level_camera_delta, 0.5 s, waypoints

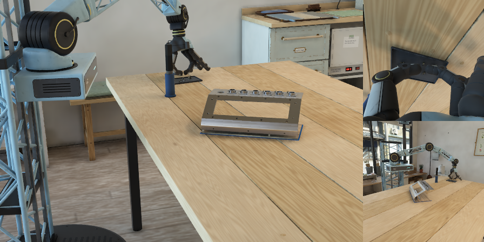R -9 555 2438, 8 99 -10, 81 0 58, 8, tips 0 -17 158, 30 125 157, 0 14 160, -30 123 158. Camera 579, -1 31 95, 100 3 0

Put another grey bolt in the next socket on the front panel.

R501516500500500500497t500501500i500500500m500499500r500500500
